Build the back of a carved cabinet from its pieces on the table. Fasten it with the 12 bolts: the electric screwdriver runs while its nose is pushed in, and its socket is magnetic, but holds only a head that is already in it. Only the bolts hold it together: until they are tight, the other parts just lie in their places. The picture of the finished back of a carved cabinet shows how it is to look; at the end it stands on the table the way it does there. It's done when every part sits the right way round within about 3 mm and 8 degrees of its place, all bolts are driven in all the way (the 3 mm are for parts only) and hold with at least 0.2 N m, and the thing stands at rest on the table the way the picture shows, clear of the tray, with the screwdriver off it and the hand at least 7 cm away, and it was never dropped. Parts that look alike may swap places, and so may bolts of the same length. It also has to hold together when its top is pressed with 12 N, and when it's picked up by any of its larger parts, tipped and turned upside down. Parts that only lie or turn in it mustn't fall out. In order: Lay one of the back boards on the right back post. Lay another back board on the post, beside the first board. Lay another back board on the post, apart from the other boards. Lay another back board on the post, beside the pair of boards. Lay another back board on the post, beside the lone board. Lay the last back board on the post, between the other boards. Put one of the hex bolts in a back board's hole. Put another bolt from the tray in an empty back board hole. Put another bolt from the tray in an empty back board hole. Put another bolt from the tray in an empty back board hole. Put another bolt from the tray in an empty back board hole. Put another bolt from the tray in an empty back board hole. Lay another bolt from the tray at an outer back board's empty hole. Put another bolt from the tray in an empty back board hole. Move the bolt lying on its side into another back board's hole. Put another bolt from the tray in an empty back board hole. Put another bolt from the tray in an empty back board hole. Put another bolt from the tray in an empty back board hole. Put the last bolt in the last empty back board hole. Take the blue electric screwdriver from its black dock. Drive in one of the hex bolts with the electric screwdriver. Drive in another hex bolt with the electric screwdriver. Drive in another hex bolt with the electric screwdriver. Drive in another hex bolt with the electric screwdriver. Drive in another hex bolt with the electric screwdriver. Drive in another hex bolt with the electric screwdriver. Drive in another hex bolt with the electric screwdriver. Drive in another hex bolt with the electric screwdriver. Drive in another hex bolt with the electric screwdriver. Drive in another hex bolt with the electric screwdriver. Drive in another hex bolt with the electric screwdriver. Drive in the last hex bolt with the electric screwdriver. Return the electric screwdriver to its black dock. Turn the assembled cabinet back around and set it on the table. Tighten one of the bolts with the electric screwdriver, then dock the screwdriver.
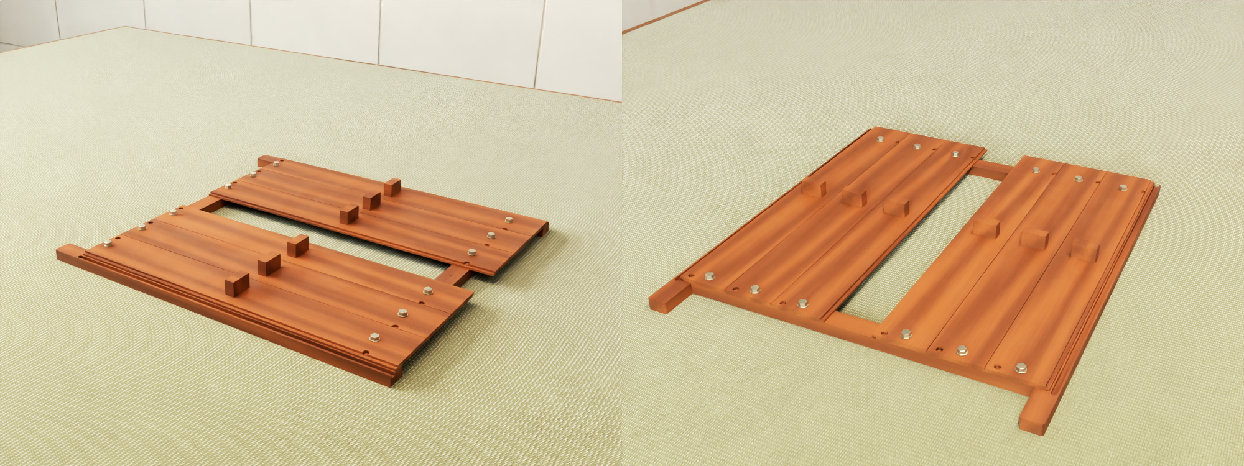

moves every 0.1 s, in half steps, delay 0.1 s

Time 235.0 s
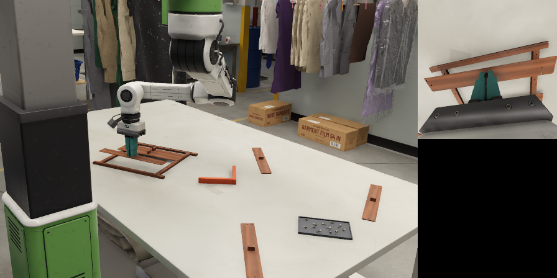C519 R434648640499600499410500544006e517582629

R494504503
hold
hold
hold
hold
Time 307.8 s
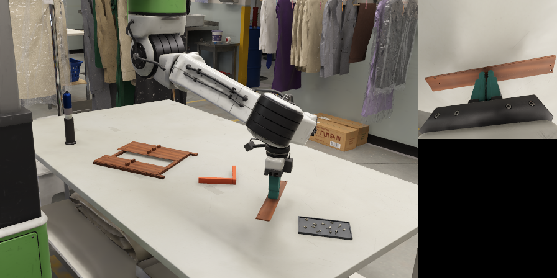C519 R556644552499600501535500594006e538562471

R524494601501524498500
R521494603501526498500e544526593
R516494608501526498500
R509494608500526500500
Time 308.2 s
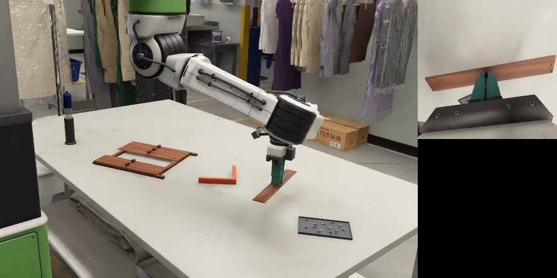C519 R561642578500600500553500585006e552569496

R501494606500528500500
R493494605501528498500e521520599
R484496604501530498500
R475496604501532498500
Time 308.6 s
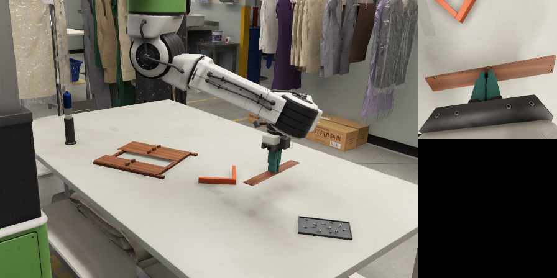C519 R561642598500600500568500573006e557571513

R468494601501532498500
R458494593500532500500
R448498588500532500500
R437500582503534499500e484520582
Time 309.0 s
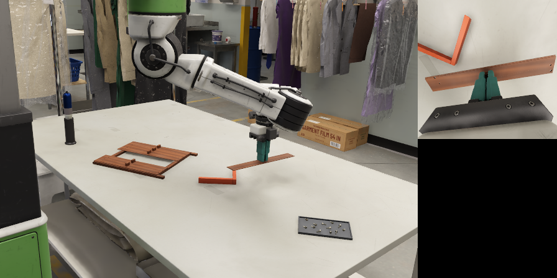C519 R551641621500600499586501552006e558574540

R427498575503534499500
R420498567500532500500
R416500562500530500500
R411500555501530498500
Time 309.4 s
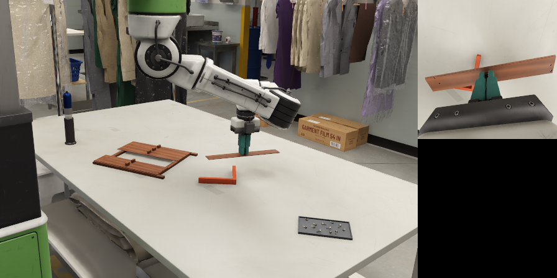C519 R537641635500600499595500532006e554577552

R403500549501530498500e467522564
R398502544502528501500
R400506536502528501500
R402506528500526500500
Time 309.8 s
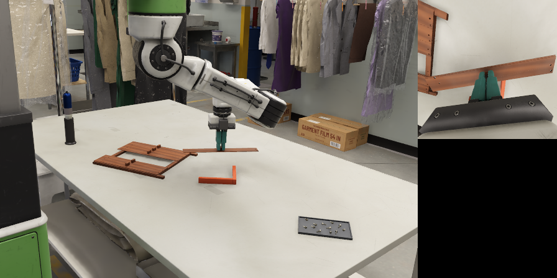C519 R513642646500600500600500508006e545582570

R398506523500524500500
R392506521500524500500
R393506519500522500500
R397504516500522500500e447520547
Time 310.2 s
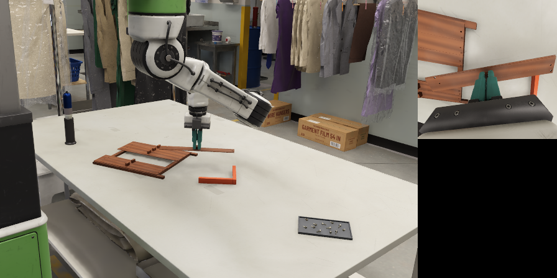C519 R490643650500600499600499490006e536585582

R395504511502522501500
R391504506502520501500
R391506502500518500500
R394506499500518500500
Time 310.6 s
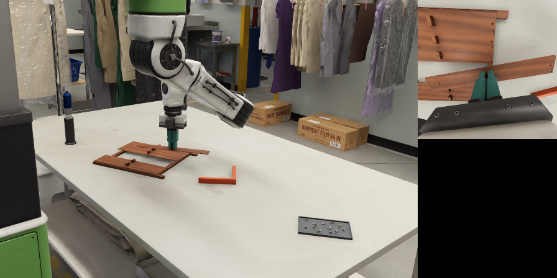C519 R467644652500600500597500475006e523589591

R395510497500518500500
R397514498500518500500
R409516498500516500500
R425518497502512501500
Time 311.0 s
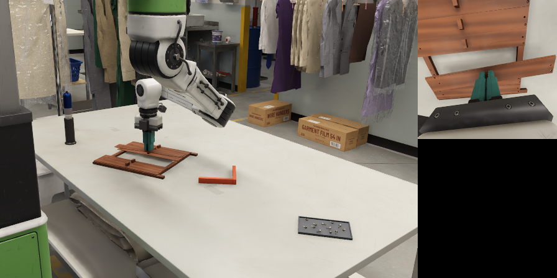C519 R448647652501600499593499463006e512591598

R447514497502508501500
R467508499500506500500
R485504499
R496502500
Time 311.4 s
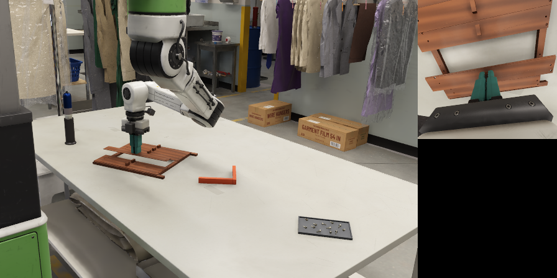C519 R438649651501600499591499458006e503592601

hold
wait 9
R502502501
R503504504
R504510509
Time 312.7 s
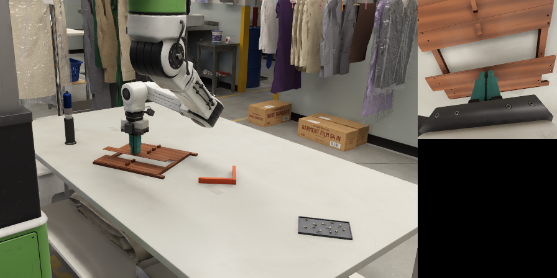C519 R438650651501600499591499458006e503592601

R506514510
R508516511
R507516513
R505514512
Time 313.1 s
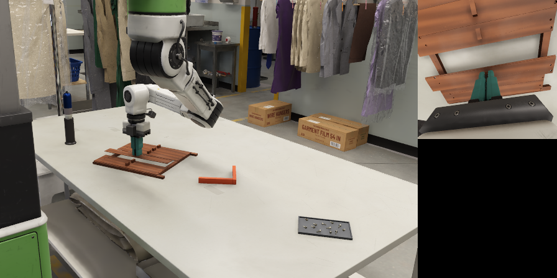C519 R439653654501600499591499458006e502593601

R503510506
R501508503
R500506500
R500504500
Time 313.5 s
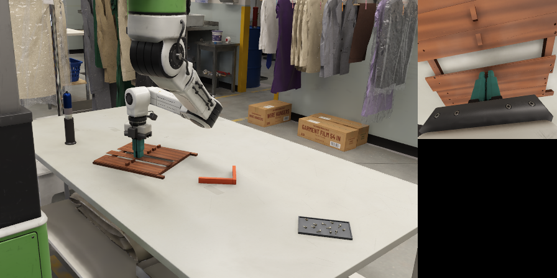C519 R440655655501600499591499458006e502593601

R500502500e498508495
R500504500
hold
R501502498
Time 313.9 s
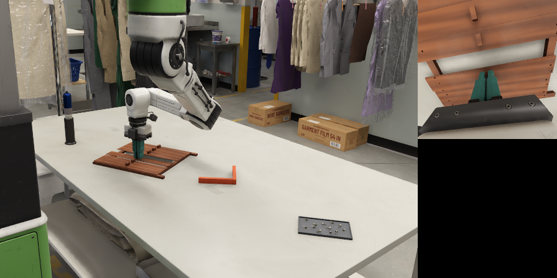C519 R440656655501600499591499458006e501594601

hold
R500502500
hold
R500502500
R500502500
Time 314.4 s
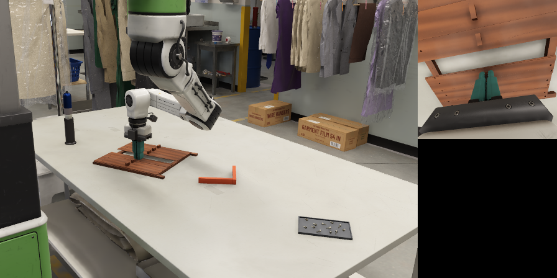C519 R440657655501600499591499458006e501594601

hold
R500504500
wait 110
R501502498500500500512
hold
hold
hold
hold
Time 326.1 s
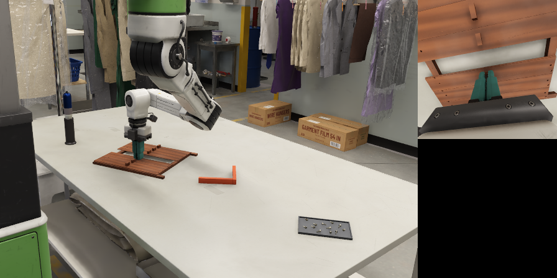C519 R440657655501600500591499458012e501594600

hold
R500500500
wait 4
R500494500
R500488500
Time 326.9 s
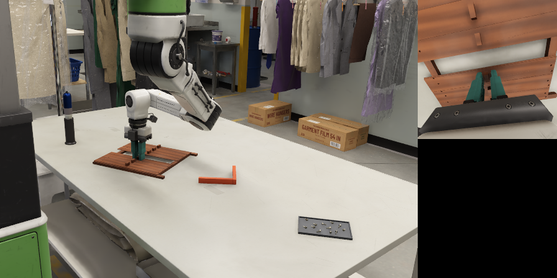C519 R440657655501600499591499458018e501594600

R504480497500502500500
R509472491499506502500
R522468475499512502500
R536470458497518501497
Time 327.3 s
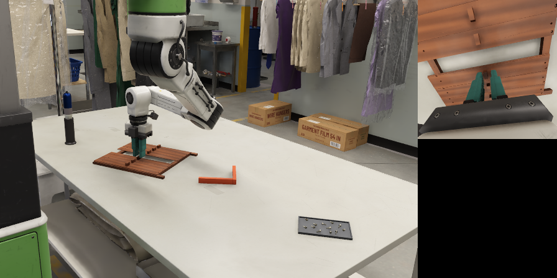C519 R441653654500600499590500456018e503594600

R549476440497526501500
R562480428497532501500e568512443
R566486424497536501500e576500440
R566492424496536503500e576494440
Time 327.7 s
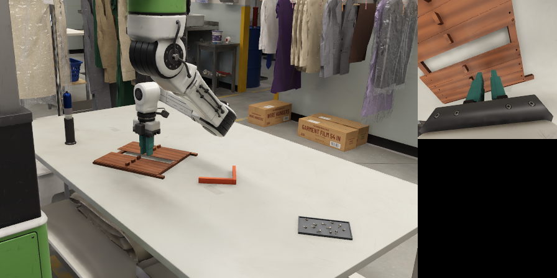C519 R453647640499600499578500438018e519596587

R566494421496536503500e574496430
R570494417495538502497e574490423
R573494416495538502500
R573496421496536503497
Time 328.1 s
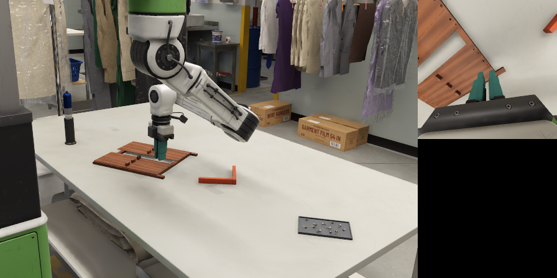C519 R467646623496600498558500419012e535595570

R570498421496536503500
R568498421496538503500
R569500419497538501500
R569500419497538501500
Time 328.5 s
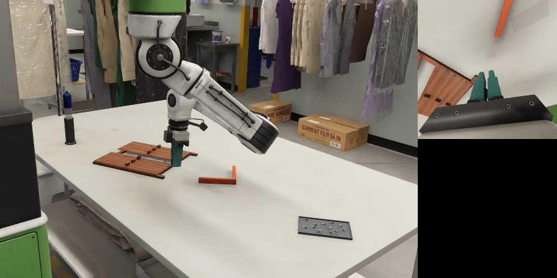C519 R482645606493600498533500406009e543597544

R568498421498536504500
R570498421498536504500
R570498421498536504500
R569498419498536504500e487474365
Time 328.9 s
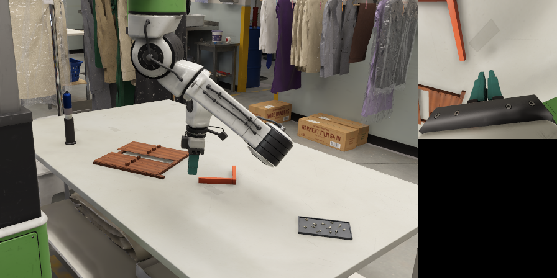C519 R495645591491600499510500400009e546594523

R571498420499538502500
R573498421499538502500
R571500420499536502500
R571500420501534503500
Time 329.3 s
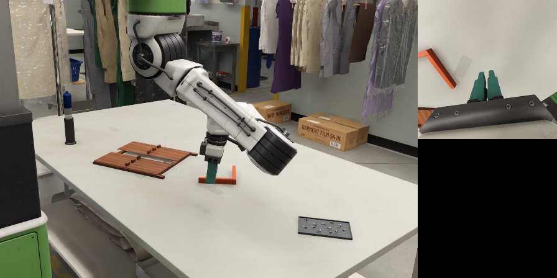C519 R512644572489599502478500402009e539585487

R571500420501536503500e439466396
R572502418501536503500
R568502421501536503500
R567502422501536503500
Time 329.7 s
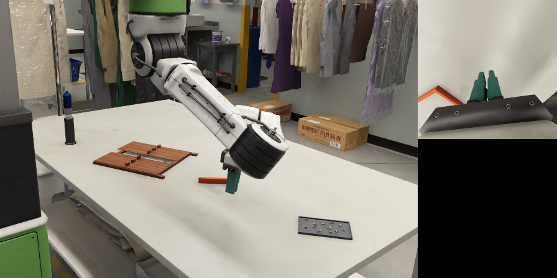C519 R528645554488599506453500412009e526577467

R569502423501536503500
R571504420501536503500e443486454
R573504421502538501500
R572506422502538501500
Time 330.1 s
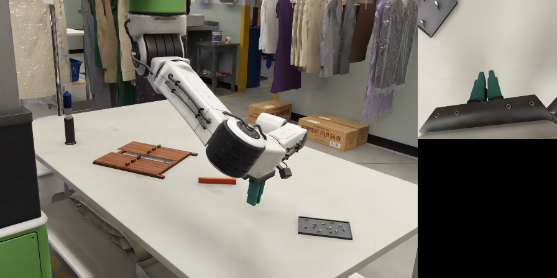C519 R543646537488599511431499428009e513574456

R563508431502532501500
R551512441502526501500
R537510459500520500500
R525506474500512500500
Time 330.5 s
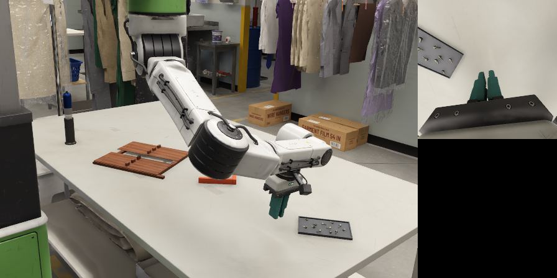C519 R555648523490598515416499445009e508573453

R511504488500506500500
R503502495
hold
hold
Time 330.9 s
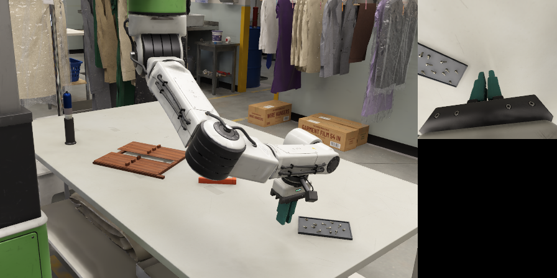C519 R558648521490598515414499449009e508573453

hold
B501500500
B507500500
B516500500
B525500500
B531500500
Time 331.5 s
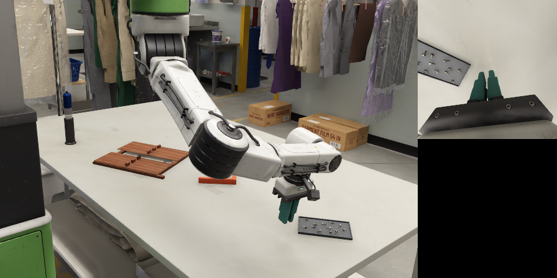C519 R560648523490598515414499449009e511573456

B534500500
B535500500
B533500500
B528499500
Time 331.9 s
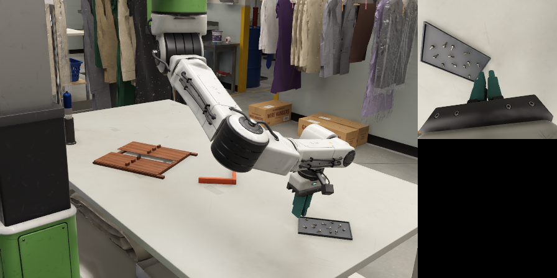C519 R572648533490598515414499449009e522573465

B521499500
B512500500
hold
hold
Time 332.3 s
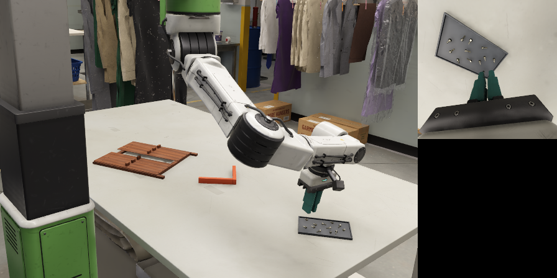C519 R579648538490598515414499449009e529573471

hold
hold
hold
hold
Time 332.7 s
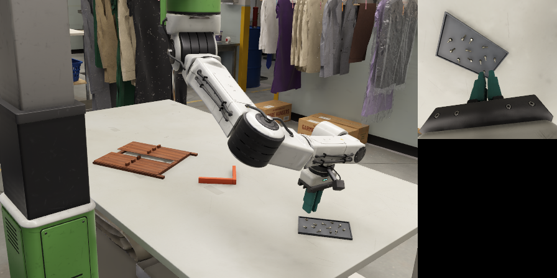C519 R579648538490598515414499449009e529573471

hold
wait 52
R500500500502500501500
R501502498507500504500
R502506496514500507500
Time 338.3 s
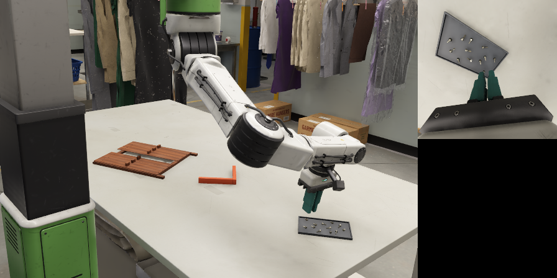C519 R579649538490598516414499449009e529573471

R503510495522500514500
R504512493531500518500
R505516491538502522500
R506516489542502524500
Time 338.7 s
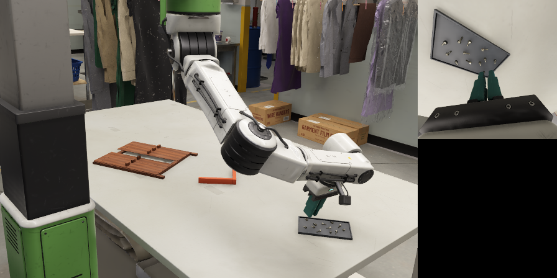C519 R580651537477590538414499449009e525580472

R506516489542500524500
R505514491536500521500
R504512493530502516500
R503508495521502511500
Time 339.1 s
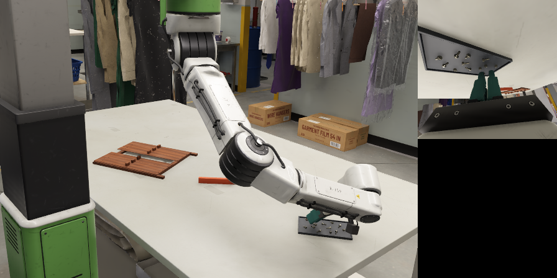C519 R581654535465573559414500450009e525586476

R502506496512500508500
R501506498
R501506498
R500506500
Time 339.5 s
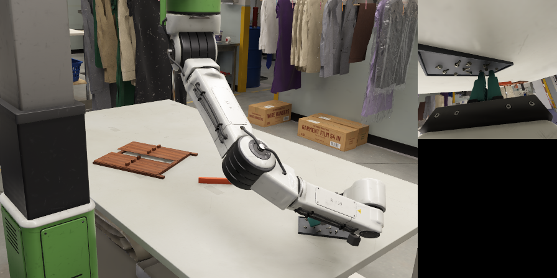C519 R581656534462567564414499450009e527589479

R500506500
R500504500
R500504500
hold
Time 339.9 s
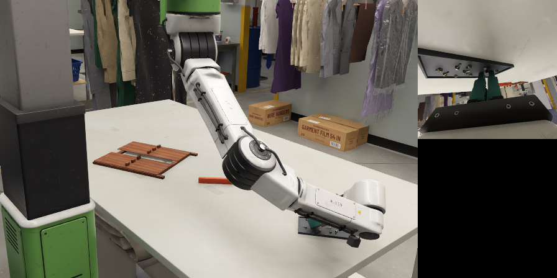C519 R581657534462567564414499450009e528590480

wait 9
R499500502500500500491
hold
hold
hold
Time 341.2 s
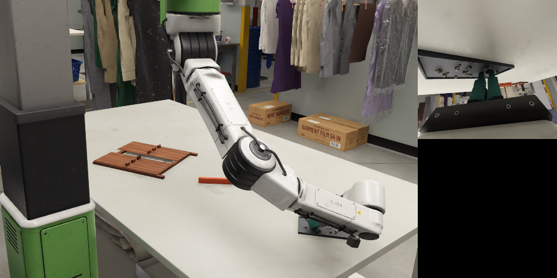C519 R581657534462567564414499450009e527590480

hold
hold
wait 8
R500498500
R500494500
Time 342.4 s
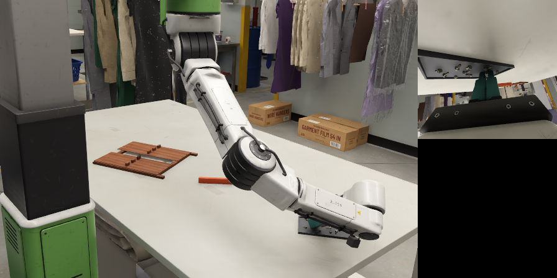C519 R581657534462567564414499450006e527590480

R498486499
R497478501497500496500
R495472506490498493500
R490470511480494487500e489476478
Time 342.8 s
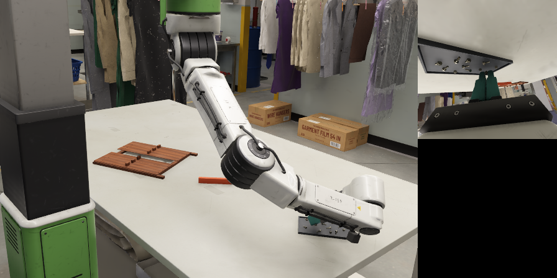C519 R581653535464570562414500449006e526587477

R483470520471490483500
R474472529462484473500
R463476541459478470500
R454480555463474472500
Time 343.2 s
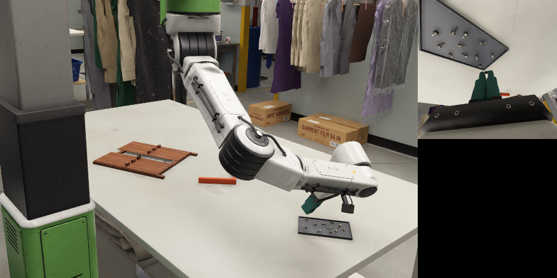C519 R575647541473589537420500440006e526578472

R446486564467470472500e543470504
R442490569473466475500
R438494572480466478500
R438494572483464480500
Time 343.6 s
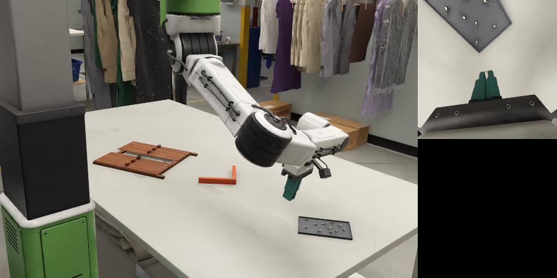C519 R563645555486598512437500422006e537573475

R436494571487464482500e568510551
R435494572489464483500
R434496574490464484500
R436496575492462485500
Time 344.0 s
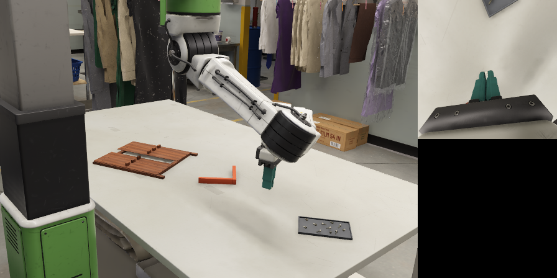C519 R551644569496600501457500410006e549575484

R434496576496462487500e563540605
R432496579498462486500
R432498579498460486500
R433500578498460487500e556520648
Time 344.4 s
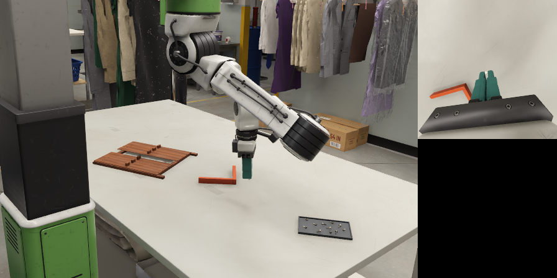C519 R535643588509600499489500401006e566585514

R434500576498462490500e544512654
R434502576500462491500e530510655
R433502578502462492500e523490668
R432502579502462492500e518464683
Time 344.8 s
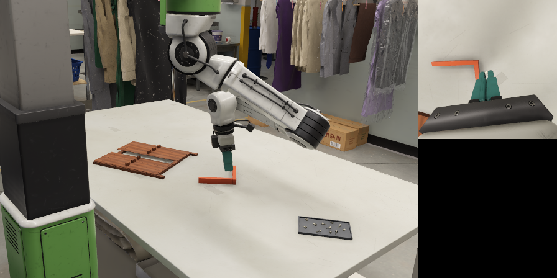C519 R520644604516599502518499402006e574586549

R429502580504460493500e500460678
R427502579503460495500
R427502579502460496500
R430504579504460497500
